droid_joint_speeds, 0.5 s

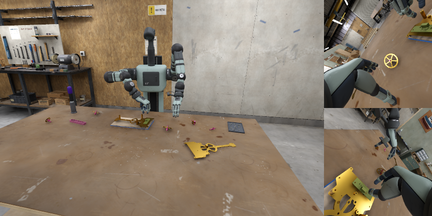R joints 94 20 96 70 64 -16 -111, 558 -4 97, 0 1 -100, 23 97 1, 7, tips 13 25 105, 13 53 105, 5 37 62, -9 34 55. L joints 142 0 -7 115 -14 17 -15, 556 200 84, 16 1 -99, -97 21 -15, 81, tips 13 10 103, 18 -89 104, 3 -89 105, -11 -90 102. Torso joints 603. Base. Camera 1662 139 526, -94 -3 -34, -3 100 0

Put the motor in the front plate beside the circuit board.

[0.00, 0.00, 0.00, 0.00, 0.00, 0.00, 0.00, 0.91, 0.000, 0.000, 0.000, 0.000, 0.000, 0.000, 0.000, 0.000, 0.000, 0.000, 0.000, 0.000, 0.11, 0.29, -0.34, -0.22, -0.05, -0.55, -0.03, 0.00, 0.000, 0.000, 0.000, 0.000, 0.000, 0.000, 0.000, 0.000, 0.000, 0.000, 0.000, 0.000, 0.000, 0.000, 0.000, 0.000]
